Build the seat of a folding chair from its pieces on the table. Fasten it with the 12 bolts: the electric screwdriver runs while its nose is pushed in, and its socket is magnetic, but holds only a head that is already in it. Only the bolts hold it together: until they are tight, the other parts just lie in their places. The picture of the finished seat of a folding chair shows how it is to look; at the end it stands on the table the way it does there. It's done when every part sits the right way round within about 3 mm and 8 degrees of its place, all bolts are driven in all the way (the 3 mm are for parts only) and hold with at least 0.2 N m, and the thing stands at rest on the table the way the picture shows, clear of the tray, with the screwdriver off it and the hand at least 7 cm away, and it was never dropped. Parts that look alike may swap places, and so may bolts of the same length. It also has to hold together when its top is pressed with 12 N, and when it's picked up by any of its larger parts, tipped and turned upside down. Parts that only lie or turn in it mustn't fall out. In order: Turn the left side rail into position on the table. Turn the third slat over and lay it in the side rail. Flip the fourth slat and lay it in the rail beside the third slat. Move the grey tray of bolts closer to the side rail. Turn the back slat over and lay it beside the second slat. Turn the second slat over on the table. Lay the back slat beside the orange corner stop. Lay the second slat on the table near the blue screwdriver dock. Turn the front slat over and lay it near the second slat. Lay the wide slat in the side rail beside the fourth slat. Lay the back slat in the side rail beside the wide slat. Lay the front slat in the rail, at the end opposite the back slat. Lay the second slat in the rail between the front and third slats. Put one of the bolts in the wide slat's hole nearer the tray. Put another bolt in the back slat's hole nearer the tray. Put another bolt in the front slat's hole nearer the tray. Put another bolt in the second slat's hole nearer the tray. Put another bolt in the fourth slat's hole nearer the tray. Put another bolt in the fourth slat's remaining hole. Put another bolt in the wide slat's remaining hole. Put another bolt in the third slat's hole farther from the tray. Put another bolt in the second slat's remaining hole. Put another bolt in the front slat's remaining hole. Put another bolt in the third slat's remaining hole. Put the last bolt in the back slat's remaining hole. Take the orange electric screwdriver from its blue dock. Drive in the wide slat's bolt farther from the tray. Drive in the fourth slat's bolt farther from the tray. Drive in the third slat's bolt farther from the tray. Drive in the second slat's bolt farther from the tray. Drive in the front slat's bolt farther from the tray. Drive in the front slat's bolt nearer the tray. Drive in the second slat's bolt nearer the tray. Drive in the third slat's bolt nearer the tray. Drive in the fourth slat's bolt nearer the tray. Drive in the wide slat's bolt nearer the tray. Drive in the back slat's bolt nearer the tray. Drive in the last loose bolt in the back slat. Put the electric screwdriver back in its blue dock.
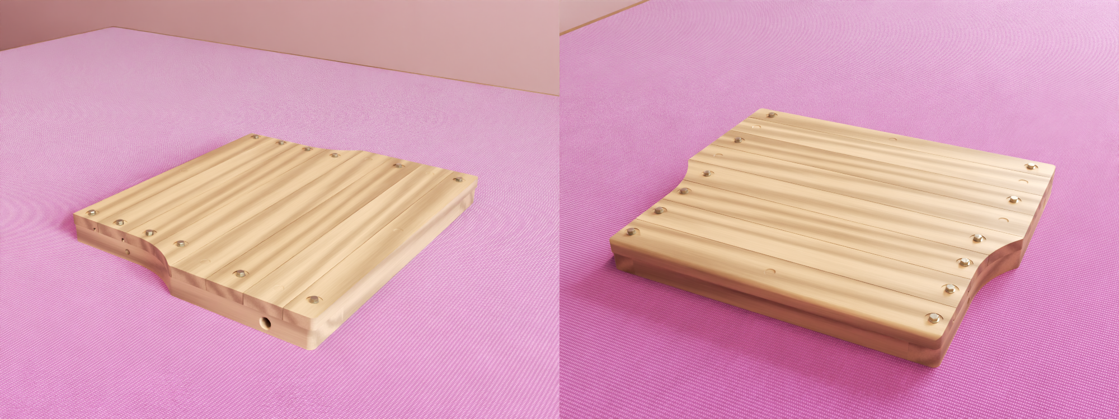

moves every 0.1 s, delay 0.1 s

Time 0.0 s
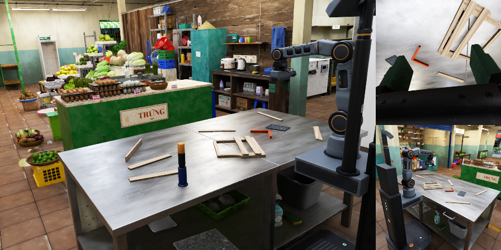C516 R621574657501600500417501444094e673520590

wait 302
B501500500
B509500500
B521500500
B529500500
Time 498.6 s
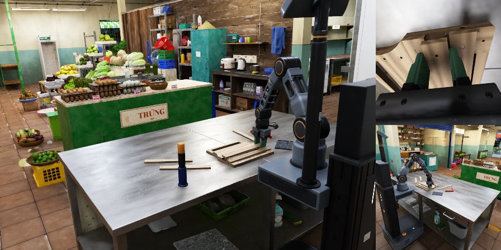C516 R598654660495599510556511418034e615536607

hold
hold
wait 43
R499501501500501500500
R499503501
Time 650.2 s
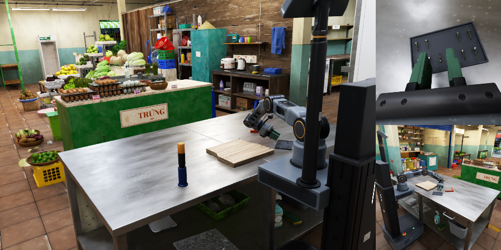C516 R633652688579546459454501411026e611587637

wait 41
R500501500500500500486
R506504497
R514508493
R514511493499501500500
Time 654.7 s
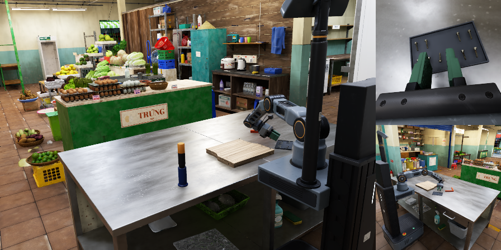C516 R633653687579546460454501411026e611587637

R508512495
R503511498
R501508500
R500504501
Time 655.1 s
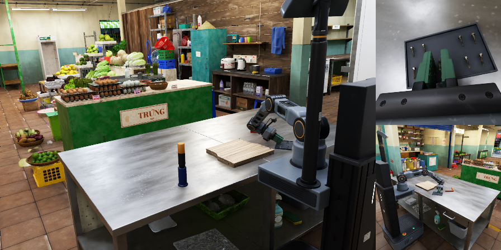C516 R638658685579546458453500412012e613587637

hold
hold
R500503499500500501488
hold
hold
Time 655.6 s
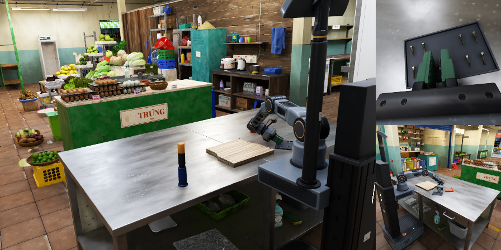C516 R638658686578546458453500412012e613588637

R500503500
hold
hold
hold
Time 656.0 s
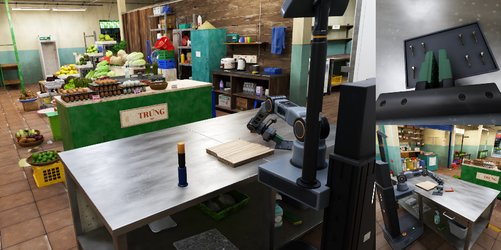C516 R638658686578546458453500412006e613588637

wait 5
R499501500
R496494503501500502500
R490486508503500505500
R478485518507500512500
R465492527510500518500
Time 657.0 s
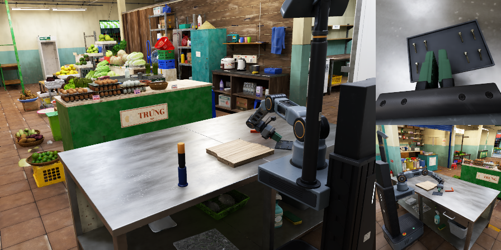C516 R634655688576552460453500412006e613586637

R459496532512500521500
R457497532513500522500
R455497527514500523500
R453496520514500525500
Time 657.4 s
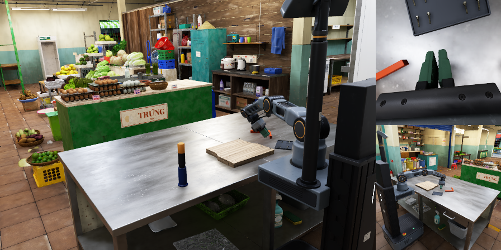C516 R616653701555579471453500412006e610588637

R452495508515500526500
R453495496515500526500
R455494484514500526500
R457494476513500525500
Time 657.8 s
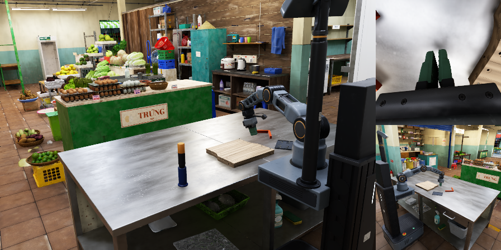C516 R596651702521597490454501411006e608574633

R461493473513500523500
R467493474511500520500
R478498481507500514500
R487504489504500508500
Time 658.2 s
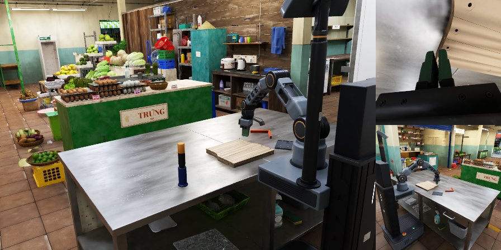C516 R581648691489599507454501411006e609553622

hold
R499501498500500501500
hold
hold
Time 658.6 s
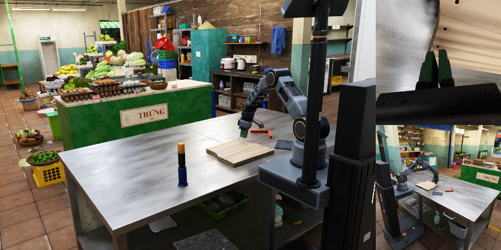C516 R579649689485598509454500411006e609550620

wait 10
R503504498
R508509496
R508510496
R505508497
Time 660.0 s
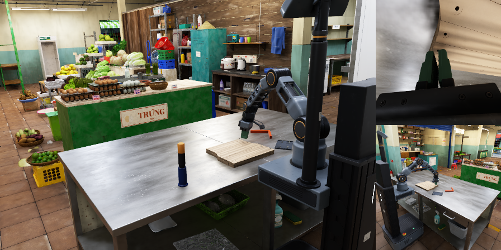C516 R580651688485598508454500411006e609550621

R502507499
R501505500
R501503500
R500501500
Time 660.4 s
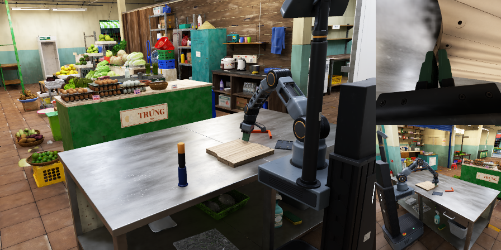C516 R582654688485598508454500411006e610551621

hold
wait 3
R500501500
hold
R501502499
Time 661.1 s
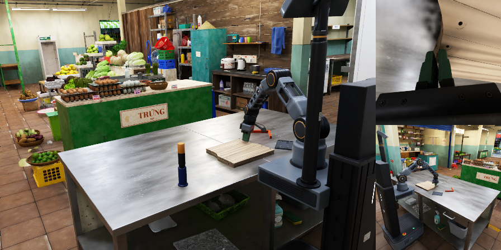C516 R582655688485598508454500411006e610552622

R501502499500500500515
R500501500500500500508
hold
hold
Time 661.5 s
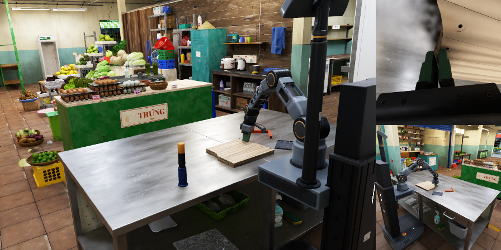C516 R582655688485598508454500411006e610552622

hold
hold
hold
hold
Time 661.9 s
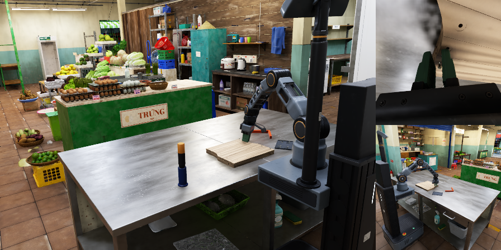C516 R582655688485598508454500411014e610552622

hold
hold
hold
hold
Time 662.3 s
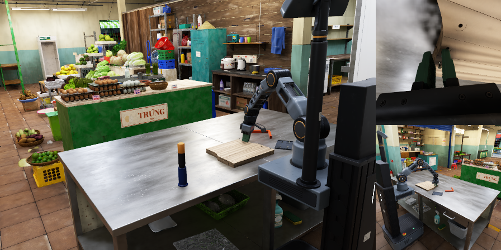C516 R582655688485598508454500411014e610552622

hold
hold
hold
hold
